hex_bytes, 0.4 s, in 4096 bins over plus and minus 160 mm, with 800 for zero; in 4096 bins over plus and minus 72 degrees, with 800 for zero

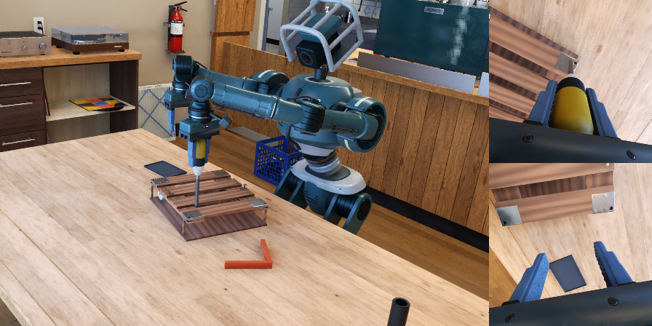R -171 554 1736, 0 100 -1, -82 -1 -57, 59. L -87 547 1414, 0 100 1, -70 1 -71, 35. Base. Camera 803, 3 36 93, 100 -8 0

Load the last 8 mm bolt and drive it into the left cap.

7AD7EB7E38008008007597AF7F6807800800800FFF800800800
